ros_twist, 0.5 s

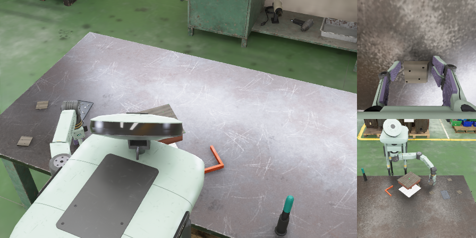R 502 542 15, -1 0 -100, 65 76 0, 74. Base. Camera -524 -422 1448, 66 29 -69, 39 -92 -1

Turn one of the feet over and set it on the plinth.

twist: {linear: {x: 0.000, y: 0.000, z: -0.001}, angular: {x: 0.00, y: -0.01, z: 0.00}}
gripper: {position: 0.051}
cmd_vel: {linear: {x: 0.000, y: 0.000}, angular: {z: 0.000}}
